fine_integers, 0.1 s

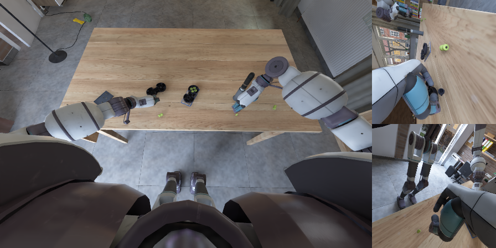R 465 -285 869, 0 0 -100, -57 82 0, 1, tips 24 43 133, 27 74 135, 9 54 93. L 555 272 788, 69 15 -71, -21 98 0, 12, tips 24 -35 133, 26 -81 135, 9 -54 93. Base. Camera 109 3 1504, 36 2 -93, 6 -100 0
46479,-28550,86936,9370,-29953,-30,68,2363,4299,13272,2669,7369,13536,865,5445,9265,55515,27226,78812,-2532,23456,984,1185,2405,-3544,13296,2583,-8145,13538,870,-5392,9294,0,0,0

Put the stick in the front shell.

46467,-28548,86933,9368,-29951,-20,74,2372,4303,13273,2628,7370,13536,863,5386,9336,54552,27772,77652,-2545,23439,996,1186,2405,-3522,13298,2528,-8106,13525,870,-5393,9307,2,-4,-1
